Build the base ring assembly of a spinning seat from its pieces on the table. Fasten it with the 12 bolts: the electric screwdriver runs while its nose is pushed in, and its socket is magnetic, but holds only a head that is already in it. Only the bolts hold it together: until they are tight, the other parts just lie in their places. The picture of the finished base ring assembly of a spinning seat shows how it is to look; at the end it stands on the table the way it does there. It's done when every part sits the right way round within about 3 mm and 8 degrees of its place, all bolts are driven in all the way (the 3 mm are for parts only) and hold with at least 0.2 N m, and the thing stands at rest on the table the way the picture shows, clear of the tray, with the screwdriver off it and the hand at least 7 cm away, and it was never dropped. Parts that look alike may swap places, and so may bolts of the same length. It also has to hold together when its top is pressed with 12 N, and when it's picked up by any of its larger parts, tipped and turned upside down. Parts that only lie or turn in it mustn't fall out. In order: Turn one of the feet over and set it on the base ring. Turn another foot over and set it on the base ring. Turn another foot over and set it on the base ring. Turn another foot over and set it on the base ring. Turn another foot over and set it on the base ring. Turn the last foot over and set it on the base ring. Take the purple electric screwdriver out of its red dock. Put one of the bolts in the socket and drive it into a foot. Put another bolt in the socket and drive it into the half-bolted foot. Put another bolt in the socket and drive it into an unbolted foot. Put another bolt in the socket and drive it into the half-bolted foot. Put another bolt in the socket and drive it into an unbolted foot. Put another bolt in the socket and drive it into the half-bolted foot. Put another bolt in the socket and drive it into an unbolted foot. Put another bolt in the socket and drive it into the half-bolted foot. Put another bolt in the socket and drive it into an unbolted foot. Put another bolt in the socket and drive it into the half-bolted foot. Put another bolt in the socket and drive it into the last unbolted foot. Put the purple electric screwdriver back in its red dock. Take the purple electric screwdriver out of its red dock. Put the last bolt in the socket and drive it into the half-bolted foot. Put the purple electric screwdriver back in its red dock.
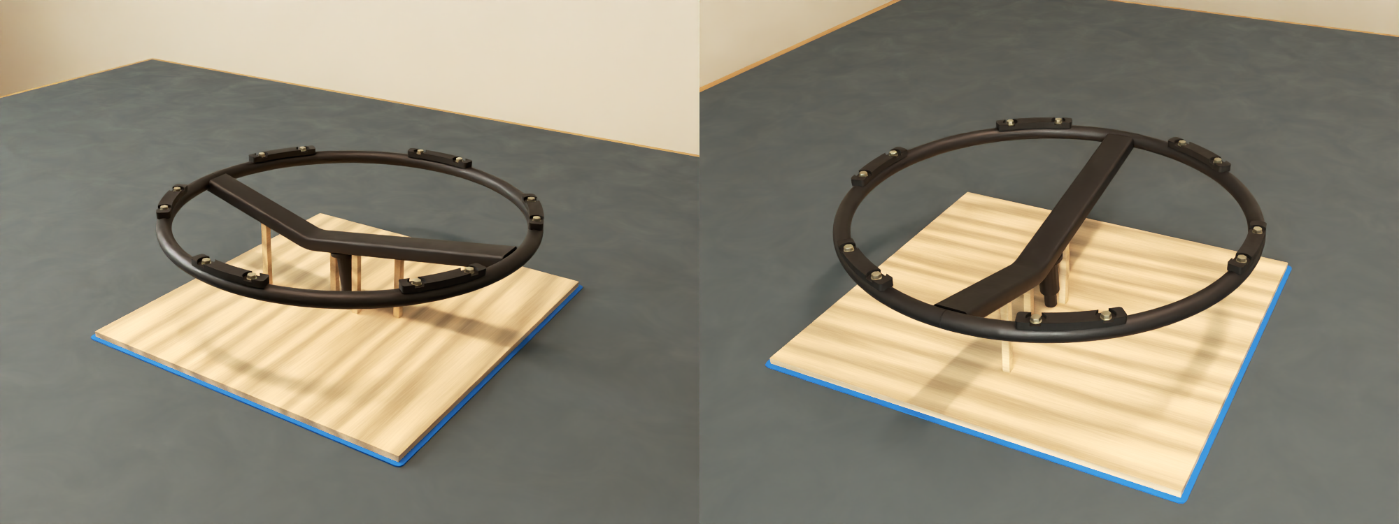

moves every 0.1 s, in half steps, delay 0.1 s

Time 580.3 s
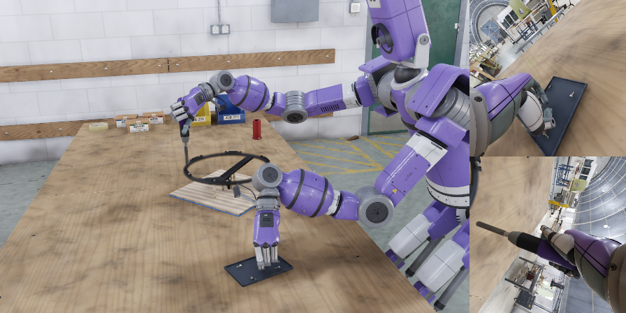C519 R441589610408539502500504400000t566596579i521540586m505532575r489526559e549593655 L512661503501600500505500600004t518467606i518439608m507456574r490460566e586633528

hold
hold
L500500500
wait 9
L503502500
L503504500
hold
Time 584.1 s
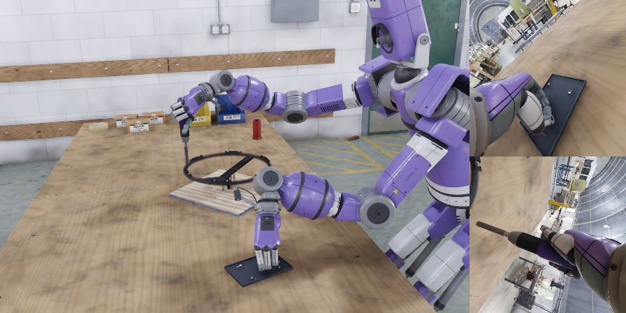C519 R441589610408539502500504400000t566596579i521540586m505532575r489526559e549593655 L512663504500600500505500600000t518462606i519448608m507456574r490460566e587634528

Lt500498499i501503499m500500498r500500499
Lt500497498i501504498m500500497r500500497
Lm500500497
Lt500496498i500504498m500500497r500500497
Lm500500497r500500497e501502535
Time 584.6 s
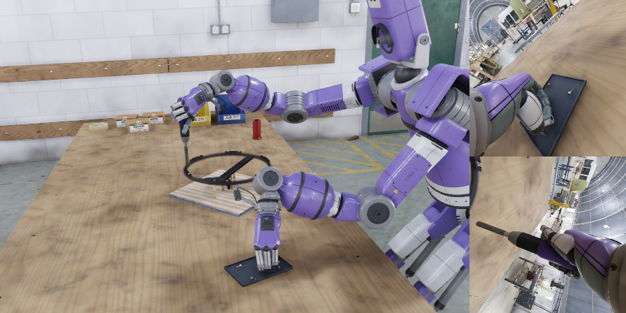C519 R441589610408539502500504400000t566596579i521540586m505532575r489526559e549593655 L512663504500600500505500600000t518461606i519449608m507456571r490460563e587634528

Lt501492496i502508495m500500497
Lt502488493i503511492m500500497r500499497
Lm500500497r500499497
Lm500500497
Lm500500497r500499498
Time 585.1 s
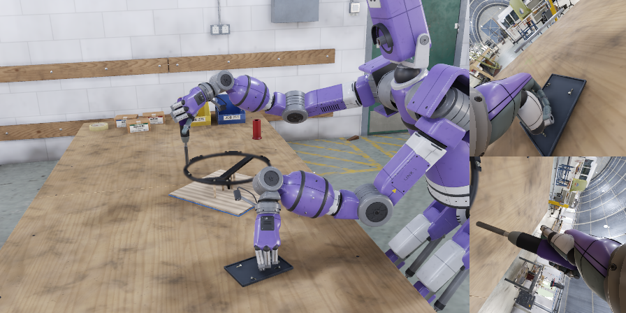C519 R441589610408539502500504400000t566596579i521540586m505532575r489526559e549593655 L512663504500600500505500600000t518461606i519449608m507456566r490459558e587634533

Lm500500497r500499498
Lm500499498
Lr500499499
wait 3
L501498498
L501494498
L501488498e499498486
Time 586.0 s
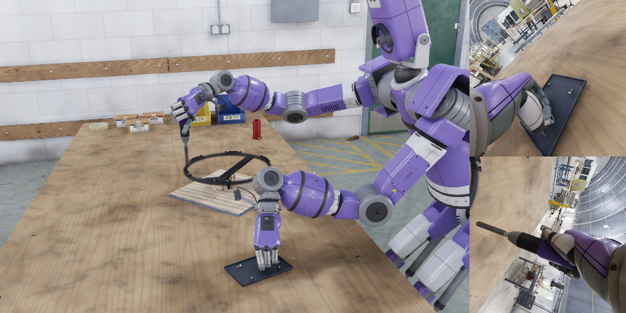C519 R441589610408539502500504400000t566596579i521540586m505532575r489526559e549593655 L513663504500600500505500600000t518461606i519449608m507455563r490457556e587634533

L501484498
L501484498e496496483
L498486499
L498488499m500500499
hold
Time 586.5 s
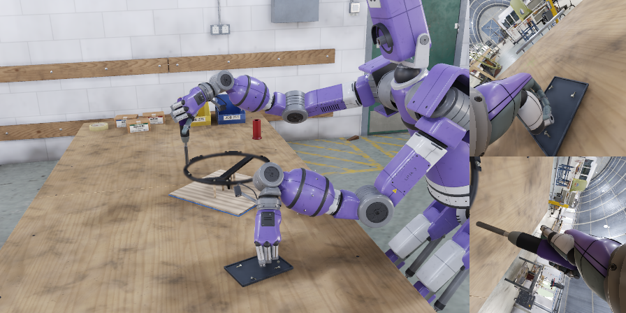C519 R441589610408539502500504400000t566596579i521540586m505532575r489526559e549593655 L513659503500600500505500600000t518461606i519449608m507455563r490457556e586633530

hold
hold
hold
Li503512492
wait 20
Lt502488494
hold
L500490500
R502498501 L500478500
L489458509494514498500i503512491
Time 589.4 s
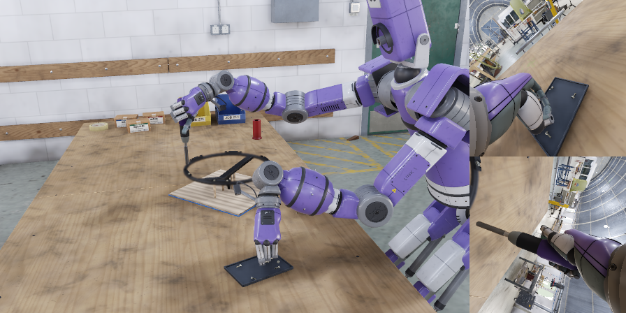C519 R441589610408539502500504400000t566596579i521540586m505532575r489526559e549593655 L513657503500600500505500600000t518461606i519449608m507455562r490457556e585633530

L479444521488530492500
L467436535482548487500
L460438542476558485500
L458442545475562483500
R502498501 L456442544475564483500
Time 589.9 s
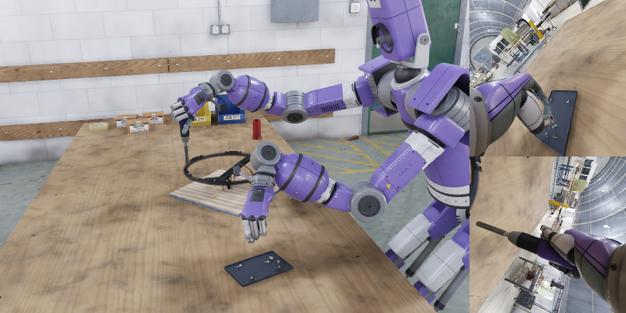C519 R441589610408539502500504400000t566596579i521540586m505532575r489526559e549593655 L505643510507598484540512591000t518461606i519449608m507455562r490457556e580628529

L457444542475564483500
L459444544475564483500e478476486
L462448546475564483500
L465452546475562483500
L470458543474564485500
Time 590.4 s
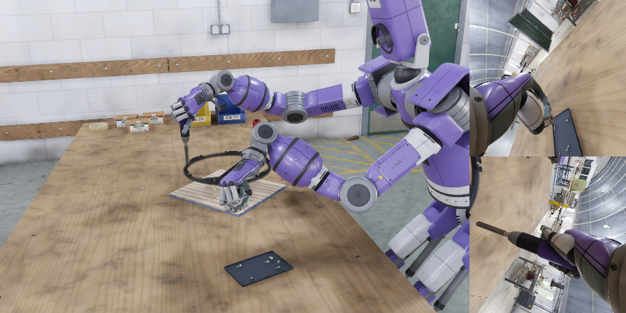C519 R441589611408539502500504400000t566596579i521540586m505532575r489526559e549594655 L495629521505590457584519551000t518461606i519449608m507455562r490457556e574622526

L477462538472564486500
R505498491500498497500 L484470536471562485500
R510498480497496495500 L488472535471560485500
R517494459494494489500 L491474537469562484500e498488469
R526492440492490485500 L494478537468562485500
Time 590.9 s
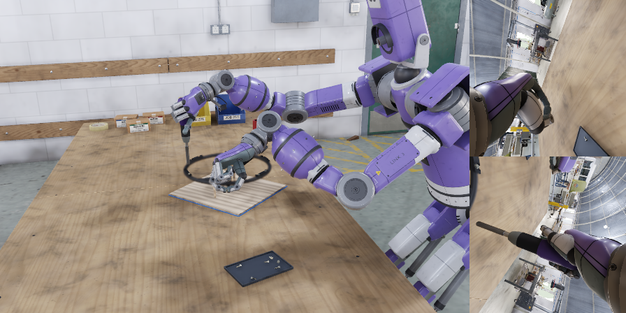C519 R443589608409541500501503400000t566596579i521540586m505532575r489526559e548593654 L489619530487576436599511494000t518461606i519449608m507455562r490457556e573619521

R534488418489486482500 L500484537468562488500
R542490404487484478500 L504490535468562488500
R542488401489484477500 L512500532470562492500
R542484401489484477500 L519508533469564496500
R539482407490484478500 L532522531467562501500
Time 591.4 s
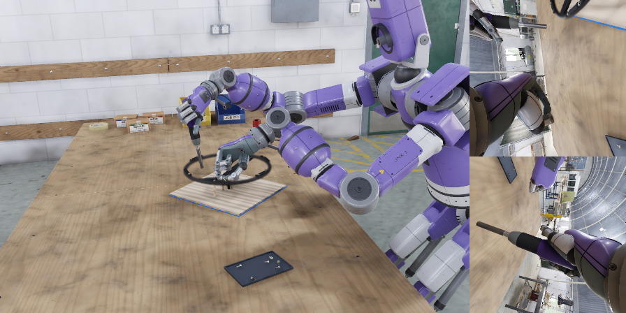C519 R452587585418555485513492401000t566596579i521540586m505532575r489526559e545591644 L489616539456558432581492442000t518461606i519449608m507455562r490457556e576619511

R540484410493482478500 L542532531468562503500
R537486410494482479500 L549542529469562508500
R538488405494484479500 L548544527472562510500
R538492411496486480500 L541536520478548507500
R539496420496486480500 L529526512485534505500
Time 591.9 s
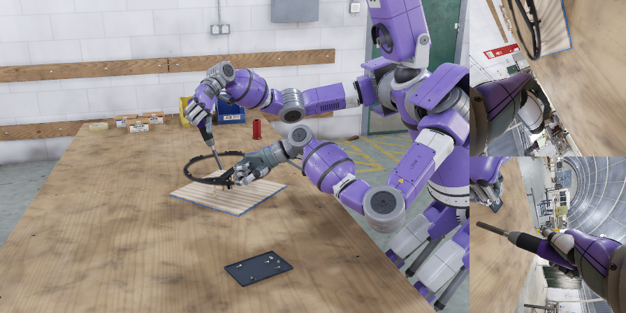C519 R463585561432567470525483405000t566596579i521540586m505532575r489526559e542586630 L498624548421538452541474412000t518461606i519449608m507455562r490457556e589622495

R535508443496488486500 L515514508492520503500t501489494
R530524465499494492500
R523532486 L502502501
R517530496
R510520501
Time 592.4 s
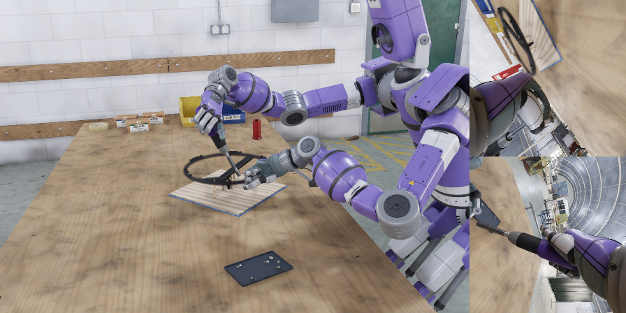C519 R470589549440572465530479407000t566596579i521540586m505532575r489526559e543590627 L501627550415534460530470410000t518461606i519449608m507455562r490457556e591621492

hold
hold
R501498498
hold
hold
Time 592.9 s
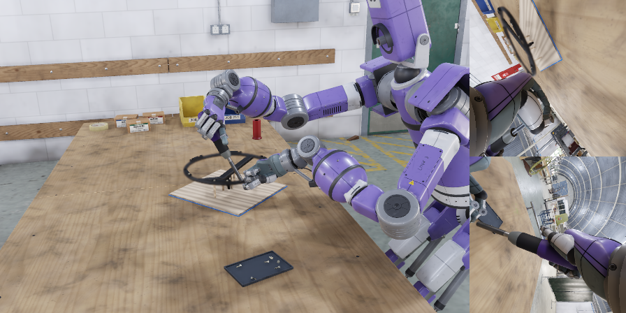C519 R471591549440572465530479407000t566596579i521540586m505532575r489526559e544591627 L501627550415534460530470410000t518461606i519449608m507455562r490457556e591621492

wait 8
Li503512490
hold
L498496499
L497492500
L494490500
L495488503
L495486503
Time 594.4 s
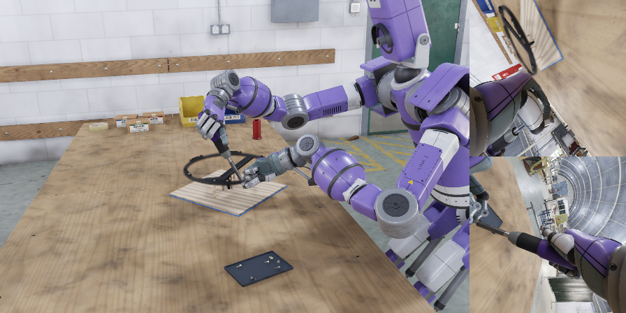C519 R471591549440572465530479407000t566596579i521540586m505532575r489526559e544591627 L500625550415534460530470410000t518461606i519449608m507455562r490457556e590621492

L496486502
hold
L500496500
hold
hold
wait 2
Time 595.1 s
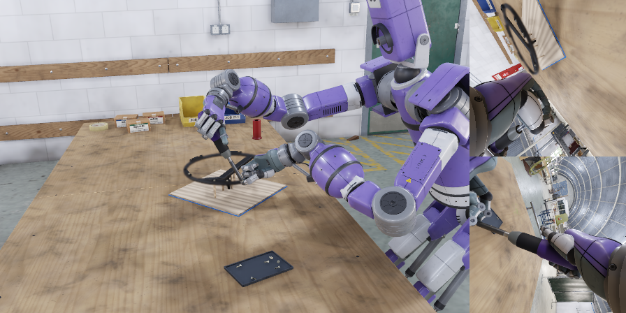C519 R471591549440572465530479407000t566596579i521540586m505532575r489526559e544591627 L499623550415534460531470410000t518461606i519449608m507455562r490457556e589620492

hold
L498500499
L496502499
L496500499504506498500
L498500499510516498500e508482473
L500498497513524498500
L500498497514528496500
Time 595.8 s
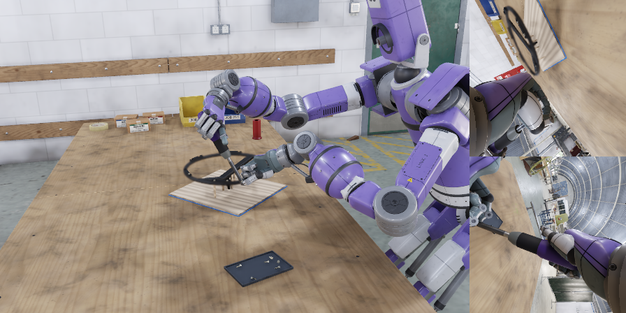C519 R471591549440572465530479407000t566595579i521540586m505532575r489526559e544591627 L499623550413536468524474407000t518461606i519449608m507455562r490457556e590617488

L500498497515528498500
L500498497515528498500
L500498497514526496500
L500498497511520496500
L498498499507512498500
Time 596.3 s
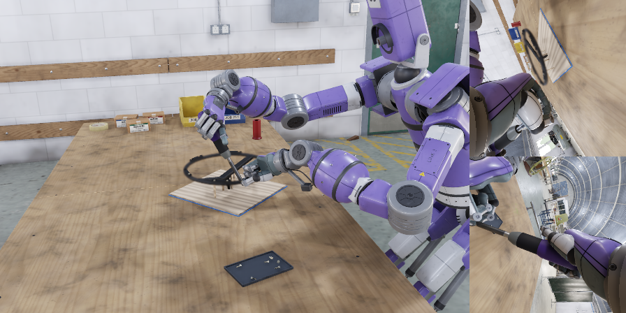C519 R471591549440572465530479407000t566595579i521540586m505532575r489526559e544591627 L499623551409541493501485401000t518461606i519449608m507455562r490457556e593610479

L500498500
hold
hold
hold
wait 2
L500500500503508500500
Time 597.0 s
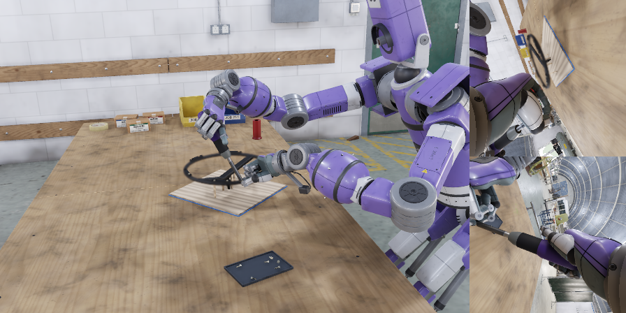C519 R471591549440572465530479407000t566595579i521540586m505532575r489526559e544591627 L499623551409541497497487401000t518461606i519449608m507455562r490457556e593609479

L500498500508518499500
L500498497513524498500
L500498497514526496500
L500498497517528496500
L498498499515528498500
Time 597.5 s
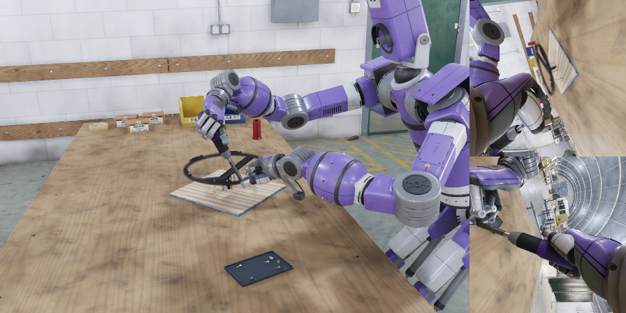C519 R471591549440572465530479407000t566595579i521540586m505532575r489526559e544591627 L499623551412543519478497403000t518461606i519449608m507455562r490457556e594604475

L498498499513524498500
L499500502510520498500
L499500502507512498500
hold
hold
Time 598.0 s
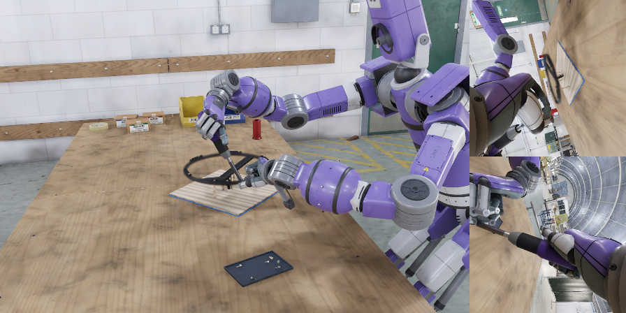C519 R471591549440572465530479407000t566595579i521540586m505532575r489526559e544591627 L499623551416542534464505407000t518461606i519449608m507455562r490457556e593608478

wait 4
L500498500502502501500
L500498500506510500500
L500498500510520498500
L498498499514528496500
L498500499517532496500
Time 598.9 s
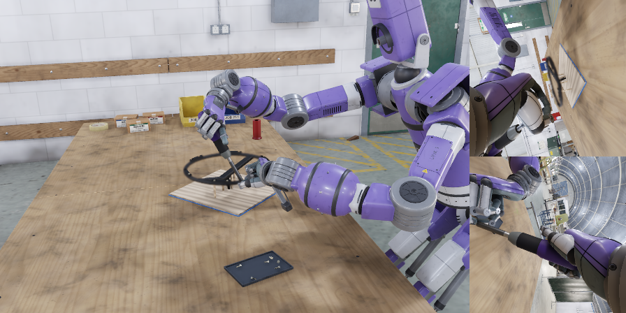C519 R471591549440572465530479407000t566595579i521540586m505532575r489526559e544591627 L499623552420541544456510411000t518461606i519449608m507455562r490457556e591610481

L500500497517532496500e468504533
L501500498517530496500
L500498500508522494500
Rr500504493 L500500500498512490500
L500498500489504488500
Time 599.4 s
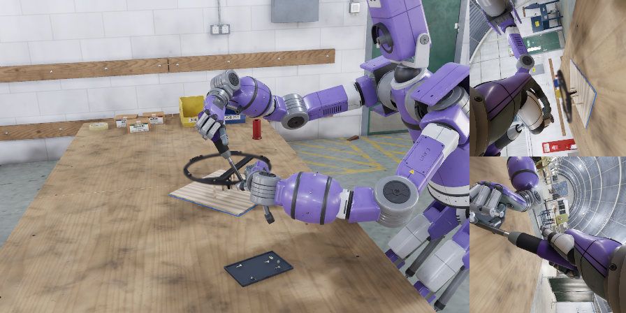C519 R471592549440572465530479407000t566595579i521540586m505532575r489526559e544591627 L500623552435538566437521426000t518461606i519449608m507455562r490457556e584610488

L503498500485500484500
L503496500483500483500
L500496500483502483500
L498498499486504485500
L501498498489504488500
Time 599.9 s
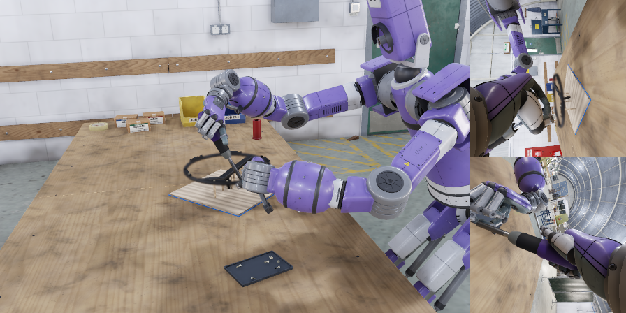C519 R471591549440572465530479407000t566595579i521540586m505532575r489525559e544591627 L500623552443555561438520424000t518461606i519449608m507455562r490457556e580604488

hold
hold
hold
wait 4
R500496500
R497496500
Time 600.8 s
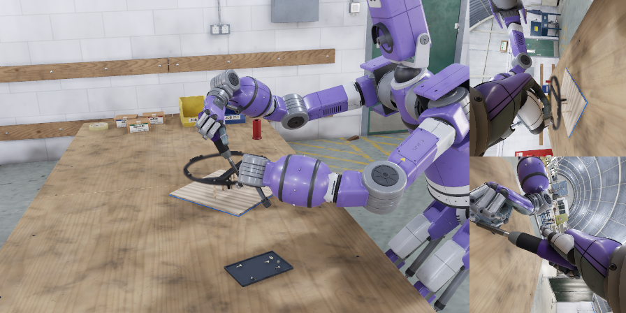C519 R471591549440572465529479407000t566595579i521540586m505532575r489525558e544591627 L500623552446559560438520424000t518461606i519449608m507455562r490457556e579603488

L500500500
R502498501 L500500500
hold
hold
Li503513490
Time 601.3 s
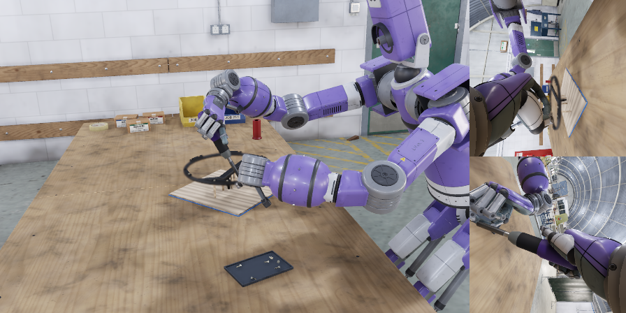C519 R471591549440572465529479407000t566595579i521540586m505532575r489525558e544591627 L500623552446559560438520424000t518461606i519449608m507455562r490457556e579602488

hold
Lt501489495
R500500500 Lt501494497i502508494
L502498501t500499499i500501499
Lt500501500i500499500
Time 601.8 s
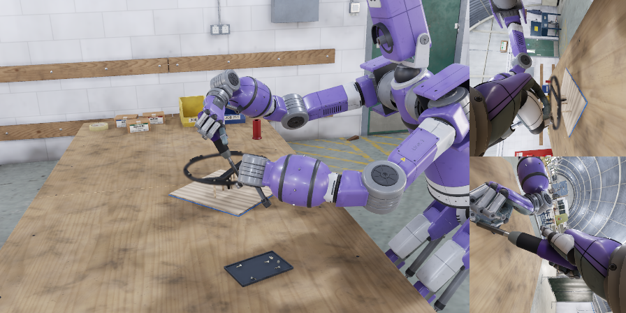C519 R471591549440572465529479407000t566595579i521540586m505532575r489525558e544591627 L500623552446559560438520424000t518461606i519449608m507455562r490457556e579602488

Lt500502500i500498500
R501498498 Lt500502500i500497500
Lt500503499i500497500
Lt500506501i499492500m500501503r500501503
R500498500500500500500 Lt500505501m500502507r500502506
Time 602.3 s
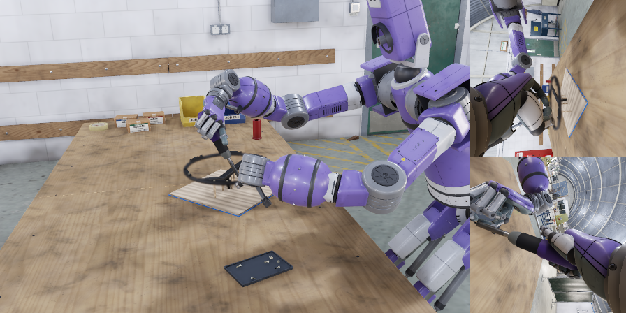C519 R471591549440572465530479407000t566595579i521540586m505532575r489525558e544591627 L500622552446559560438520424001t518466606i519444608m507455563r490457557e579602488

Lt500502500m499501509r500502507
Lt500499499m499501507r500501505
Lm500500505r500500504
hold
R502498501 Lm500499502r500500502
